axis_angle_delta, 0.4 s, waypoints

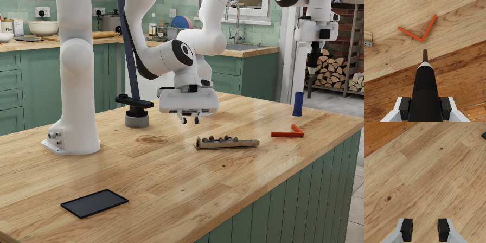R 423 -200 904, 50 -46 -73, -68 -73 0, 30. L 604 348 1113, 0 0 -100, 36 93 0, 34. Camera 1260 -1361 1295, -58 77 -27, 79 61 3

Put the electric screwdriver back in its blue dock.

right position: 2.9 -6.0 0.8; rotation: 0.36 0.23 -0.90 25.5
left position: -3.8 14.1 0.6; rotation: -0.02 0.04 1.00 7.6; gripper: 0.0
